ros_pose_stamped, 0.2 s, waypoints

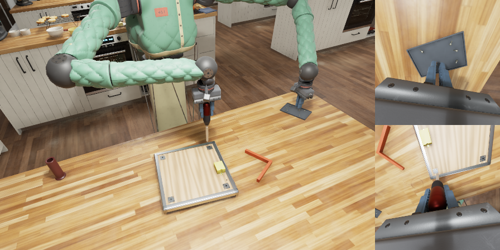R 669 -30 233, 0 0 -100, -17 -99 0, 32. L 599 577 44, 0 0 -100, -99 11 0, 9. Base. Camera 1390 -357 821, -74 24 -63, 36 93 -7
right_pose: {position: {x: 0.6688, y: -0.0295, z: 0.2333}, orientation: {x: -0.996, y: 0.085, z: -0.002, w: 0.002}}
right_gripper: {position: 0.0322}
left_pose: {position: {x: 0.5990, y: 0.5769, z: 0.0442}, orientation: {x: 0.668, y: -0.744, z: -0.001, w: 0.001}}
left_gripper: {position: 0.0091}
base: {forward: 0.0000, left: 0.0000, turn_left: 0.000}

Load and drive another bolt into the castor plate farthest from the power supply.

right_pose: {position: {x: 0.6690, y: -0.0312, z: 0.2169}, orientation: {x: -0.996, y: 0.085, z: -0.002, w: 0.002}}
right_gripper: {position: 0.0003}
left_pose: {position: {x: 0.5992, y: 0.5795, z: 0.0232}, orientation: {x: 0.668, y: -0.744, z: -0.001, w: 0.001}}
left_gripper: {position: 0.0095}
